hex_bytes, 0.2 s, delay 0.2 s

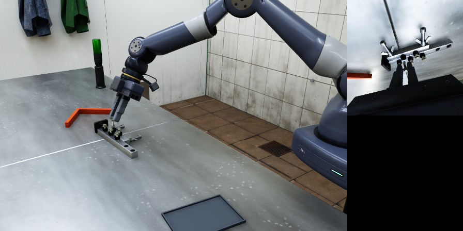R -184 389 909, -39 85 -35, 64 -2 -76, 14. Base. Camera 1218, 0 39 92, 100 0 0

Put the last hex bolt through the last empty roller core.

8127F5825800800800FFF800800800
